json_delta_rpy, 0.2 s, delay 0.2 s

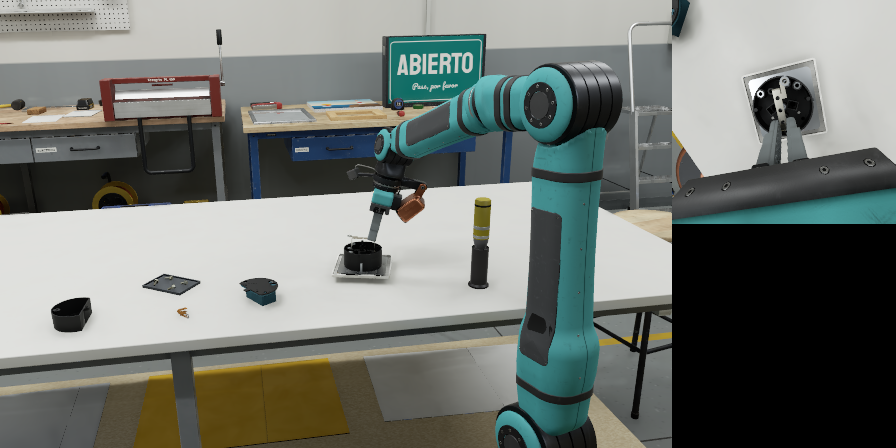R 593 199 99, 4 24 -97, 96 -28 -3, 9. Camera -814 509 607, 94 -15 -32, -16 -99 -2

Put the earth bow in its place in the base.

{"arm": {"position": {"x": -0.5, "y": -0.1, "z": -0.9}, "grip": 0.00}}
